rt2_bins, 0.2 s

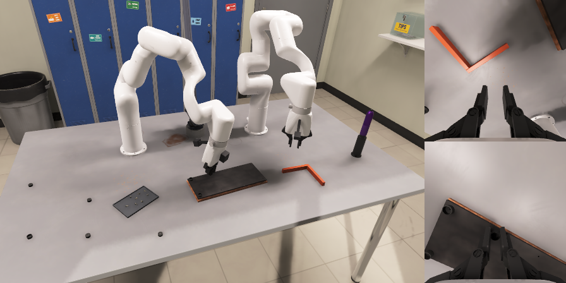R 376 -37 50, -17 -12 -98, -58 81 0, 16. L 400 342 129, 0 0 -100, -57 -82 0, 26. Camera 1318 -363 816, -80 28 -54, 32 95 2

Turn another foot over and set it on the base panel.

0 128 129 125 128 128 128 227 128 128 128 128 128 128 181
